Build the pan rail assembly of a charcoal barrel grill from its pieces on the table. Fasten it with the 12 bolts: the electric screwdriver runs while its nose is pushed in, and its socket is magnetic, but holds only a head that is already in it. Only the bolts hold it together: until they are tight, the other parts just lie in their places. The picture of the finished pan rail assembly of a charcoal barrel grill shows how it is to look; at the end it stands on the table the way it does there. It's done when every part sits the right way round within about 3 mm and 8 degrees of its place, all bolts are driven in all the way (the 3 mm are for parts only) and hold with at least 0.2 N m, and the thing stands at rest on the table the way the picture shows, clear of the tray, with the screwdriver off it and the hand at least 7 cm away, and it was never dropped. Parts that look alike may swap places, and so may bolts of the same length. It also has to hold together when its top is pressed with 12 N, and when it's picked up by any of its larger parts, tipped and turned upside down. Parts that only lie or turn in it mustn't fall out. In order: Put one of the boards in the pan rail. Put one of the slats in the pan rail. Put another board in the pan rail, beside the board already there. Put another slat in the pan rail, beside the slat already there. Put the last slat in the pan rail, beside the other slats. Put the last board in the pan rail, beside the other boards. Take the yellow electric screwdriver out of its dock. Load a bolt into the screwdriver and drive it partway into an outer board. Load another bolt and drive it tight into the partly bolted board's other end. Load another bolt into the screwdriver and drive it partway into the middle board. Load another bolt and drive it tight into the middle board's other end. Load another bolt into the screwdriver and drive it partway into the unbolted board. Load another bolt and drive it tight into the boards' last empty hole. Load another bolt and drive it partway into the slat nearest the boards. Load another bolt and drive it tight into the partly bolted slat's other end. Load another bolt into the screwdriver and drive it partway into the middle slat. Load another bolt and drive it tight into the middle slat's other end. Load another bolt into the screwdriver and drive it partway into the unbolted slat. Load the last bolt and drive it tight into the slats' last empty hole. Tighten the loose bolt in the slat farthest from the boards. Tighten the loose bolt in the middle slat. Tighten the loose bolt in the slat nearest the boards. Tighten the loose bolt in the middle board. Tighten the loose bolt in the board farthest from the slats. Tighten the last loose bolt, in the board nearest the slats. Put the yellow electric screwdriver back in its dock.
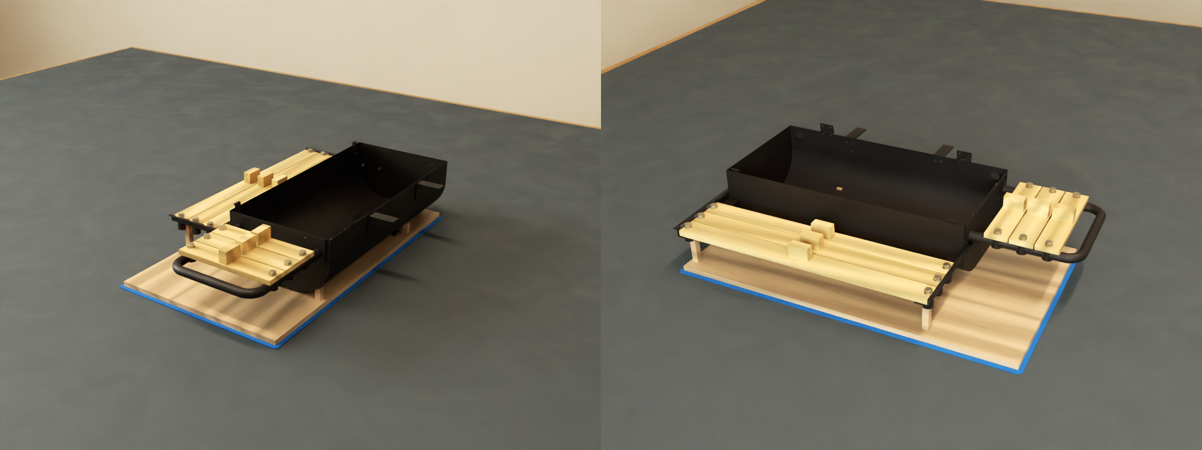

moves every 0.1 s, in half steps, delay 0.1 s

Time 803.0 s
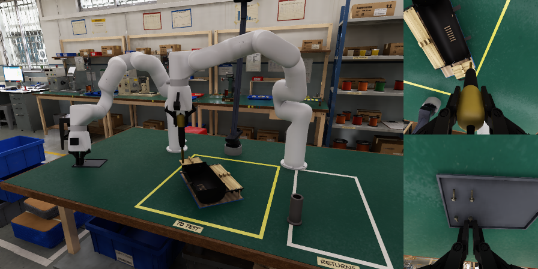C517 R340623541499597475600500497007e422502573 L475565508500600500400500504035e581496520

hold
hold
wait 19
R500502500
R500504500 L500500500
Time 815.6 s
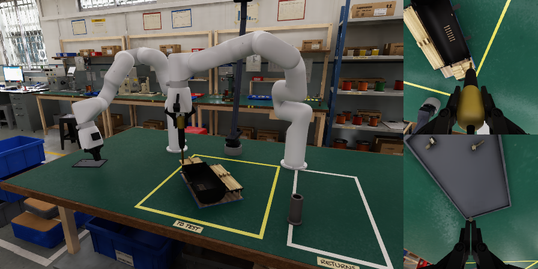C517 R367617540525597492530500595002e431496577 L475567508501600500400501504035e580496519

R540496499500420500500
R542498500500420500500
R539498503502422499500
R540498500502418499500
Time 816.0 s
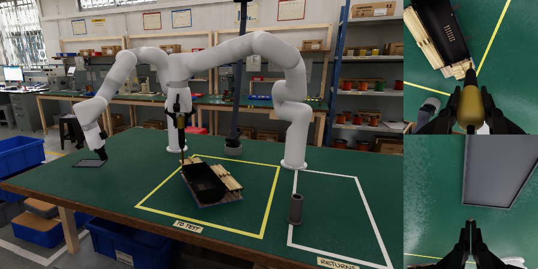C517 R374616540525597505480500598002e434494578 L475567508501600500400501504035e580496519

R539496501500420500500
R537496502500422500500 L501510502
R536496500500422500500
R540498499502420499500
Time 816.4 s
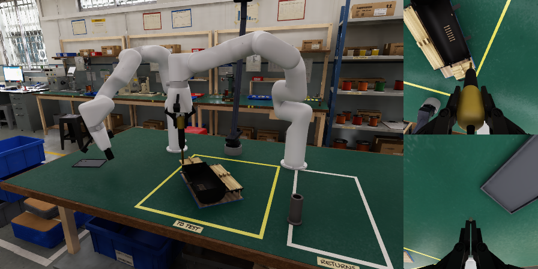C517 R382616541519597518430501572002e439492580 L475567508501600500400501504035e580496519

R538496499500420500500 L500508500
R538498499500420500500
R537498497500422500500 L502508499
R542498498500420500500 L502510499
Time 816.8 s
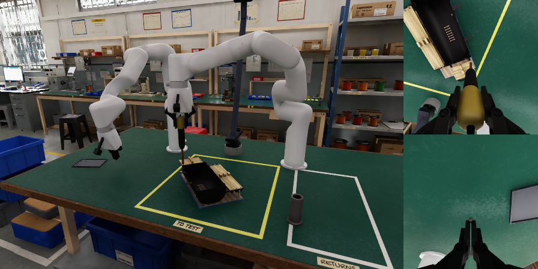C517 R390615540505597526401501516002e445490583 L475567508500600500400500504035e580496519

R540498500501420502500
R540496499501422502500
R541496496500422500500
R538496495497422499500
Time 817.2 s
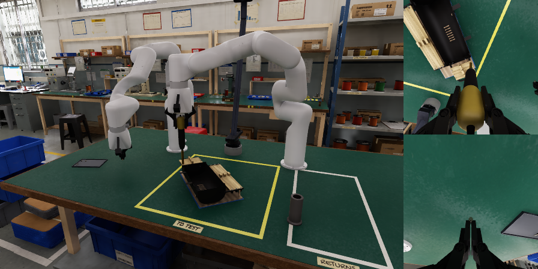C517 R397614540491597525406500467002e452488590 L475567508500600500400500504035e580496519

R538498495494420496500 L500510500
R539498497491422493500
R537496497487428488500
R537496497485430482500
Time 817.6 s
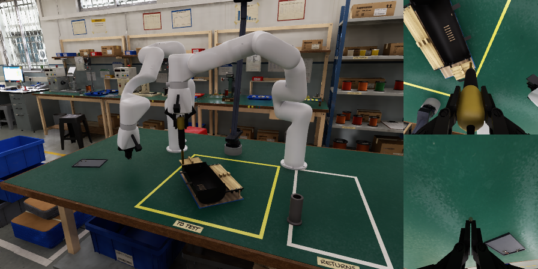C517 R406614539486599510442500418002e459487599 L475567508500600500400500504035e580496519

R539498497485432476500
R540498499487438469500 L500510500
R546498498489444464500
R552498498490454459500
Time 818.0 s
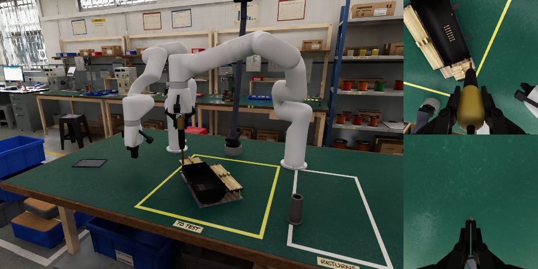C517 R414613538503600500477501403002e459488606 L475567508500600500400500503035e580496519

R559496498492468454500
R563496499494482449500
R566494495495492444500
R569494497497498444500
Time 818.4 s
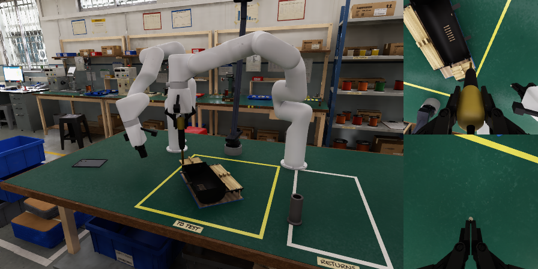C517 R428613538540592497493500400002e455488604 L475567508500600500400500504035e580496519

R566490495496502446500
R569490497498502446500 L502508499
R566490495496502446500 L500500500
R564492496498500446500 L500492500
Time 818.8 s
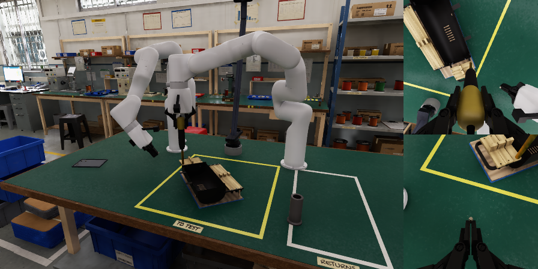C517 R441611537567574496493500400002e451488594 L475567508500600500400500504035e580496519

R565492498498500446500 L499480498
R565492498496500448500 L501470496
R561492497496502459500 L499466492
R551494494499502473500 L497478492
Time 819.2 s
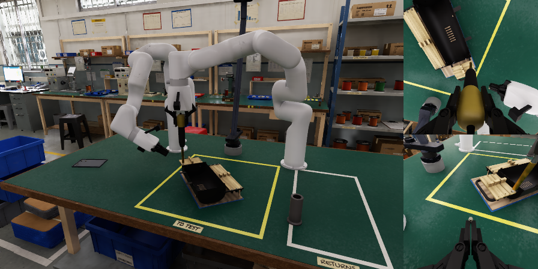C517 R453609537587548494493500400002e447491578 L475563507500600500400500504035e581496519

R539496497501502485500 L501494496
R527498499
R513498502
hold
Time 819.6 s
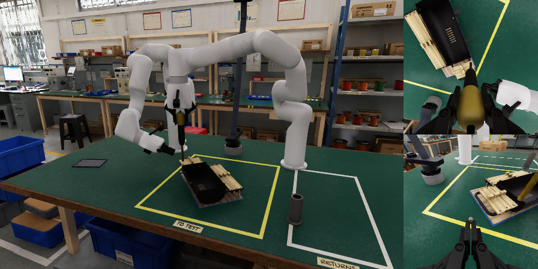C517 R460609536590542493492500400002e447491576 L475562506500600500400500504035e580496519

R498500501500500500500
hold
hold
hold
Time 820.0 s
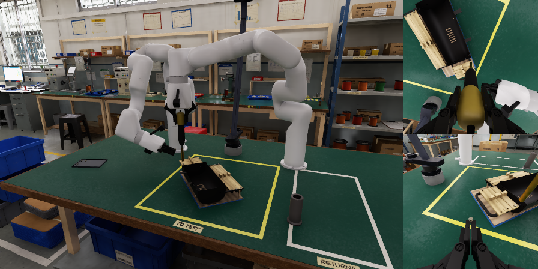C517 R460609536590542493492500400002e447491576 L475562506500600500400500504035e581496519

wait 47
L496496506
L493492515500504500500
L487488534500518500500
L481482549500532500500
L475478566500550500500
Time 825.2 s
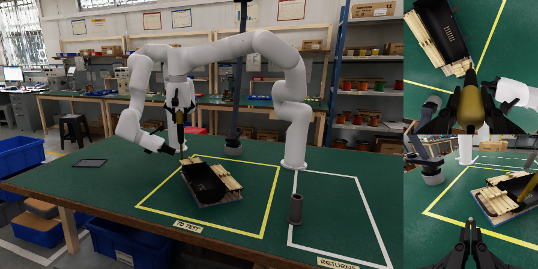C517 R460609536590542493492500400002e447491576 L472560512500600500401500516035e579497520

L470474577499564503500
L470474583501568502500
L471476574500560500500
L476480557500544500500
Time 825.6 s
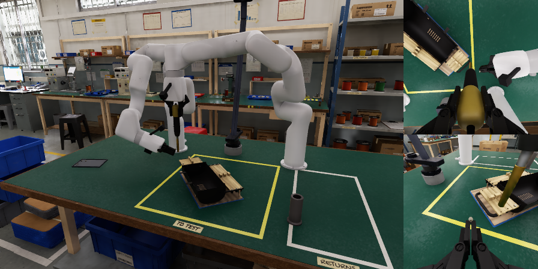C517 R460609536590542493492500400002e447491576 L466555528499600500418500557035e573500521

L481486549500530500500
L489488534500516500500
L493490522
L496494508500502500500
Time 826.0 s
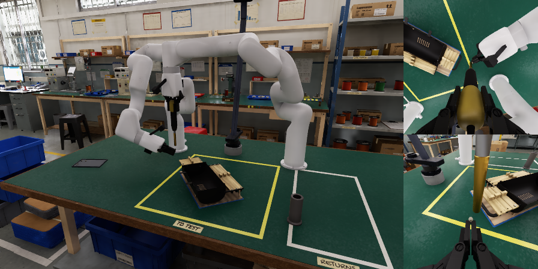C517 R460609536590542493492500400002e447491576 L464553535500600500427500568035e569502522

hold
hold
L500498500
hold
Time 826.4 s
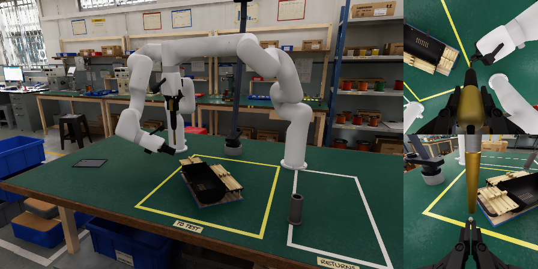C517 R460609536590542493492500400002e447491576 L463553536500600500427500568035e568502522

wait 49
L500500500
L501506502
L501514502
L503518501
L500514500
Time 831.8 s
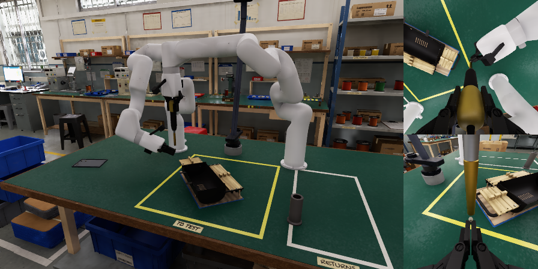C517 R460609536590542493492500400002e447491576 L464556536500600500427500568035e569502522

L500510500
R500498500 L501506502
hold
L500498500
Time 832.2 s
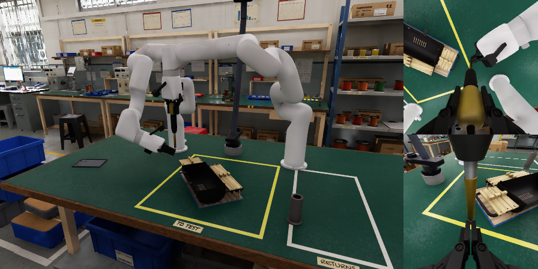C517 R460609536590542493492500400002e447491576 L464558536500600500427500568035e569502522

hold
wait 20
L500502500
L500504500
L500506500
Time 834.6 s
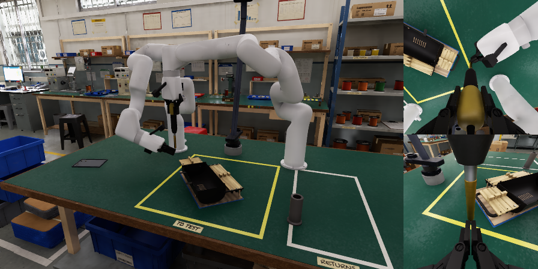C517 R460609536590542493492500400002e447491576 L464558536500600500427500568035e569502522

L500502500500498500500
L500502500500492500500
L500502500500486500500
L500502500500484500500
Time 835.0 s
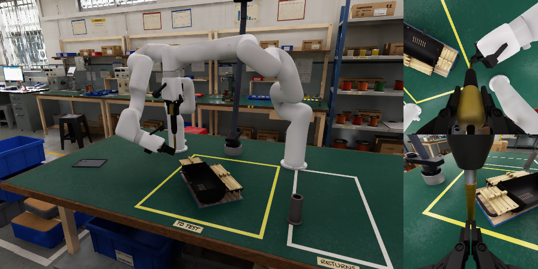C517 R459609537590543493492500400002e447491576 L463558536500600500424500565035e569502522

L500500500500484500500
L500500500501484502500
L500498500501484502500
L500498500500484500500
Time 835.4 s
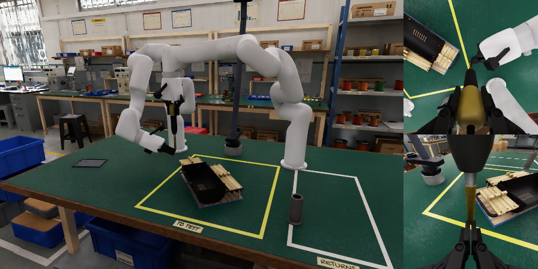C517 R460609536590542493492500400002e447491576 L464559536499600500417500557035e569502522

L500498500500490500500
L500498500500500500500
L500498500500508500500
hold
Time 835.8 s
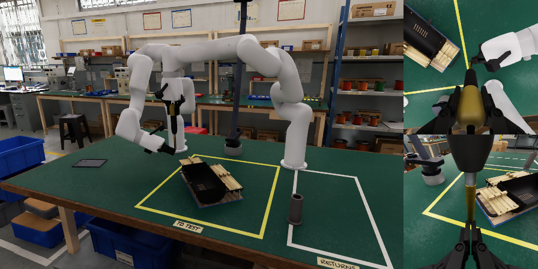C517 R460609536590542493492500400002e447491576 L464559536500600500416500554035e569502522

hold
hold
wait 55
R500502500500500500514
R500502500500500500506
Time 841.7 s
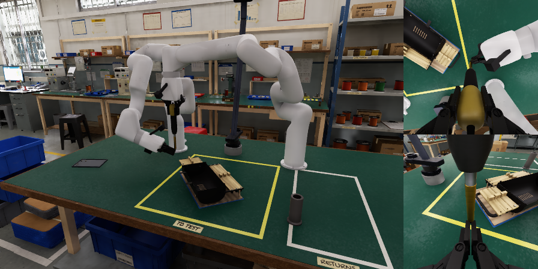C517 R460609536590542493492500400002e447491576 L464559536500600500416500555035e569502522

hold
L500498500
hold
hold
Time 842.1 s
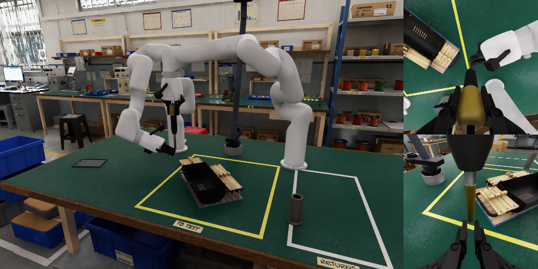C517 R460609536590542493492500400012e447491576 L464559536500600500416500555035e569502522

hold
R494498500 L500492500
R484496502 L500484500
R461494503 L509478495500498500500
R439494507500498500497 L522478490500496500500
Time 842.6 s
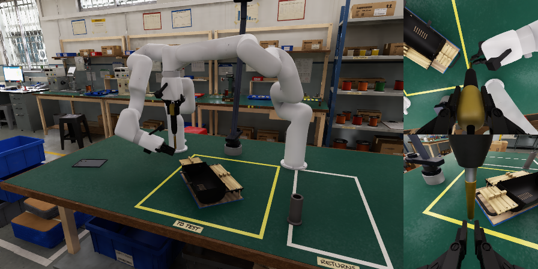C517 R457608537590542493492500400012e446492575 L464557536500600500416500555035e570501523

R415494507501500502500 L544484476501482502500
R404494511501500504500 L566492464501464502500
R410496511502500516500 L581502454500452500500
R421502511501498533500 L584508451499448498500
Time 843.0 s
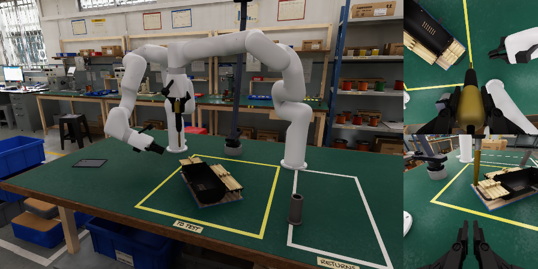C517 R440607539589545493492501400008e441494572 L474555531498600500408499540035e583494525

R433506509504498547500 L581506454499450498500
R442508510506500553500 L571504460500458500500
R445508511505500556500 L558506471500472500500
R440506511503500556500 L543506478499484498500
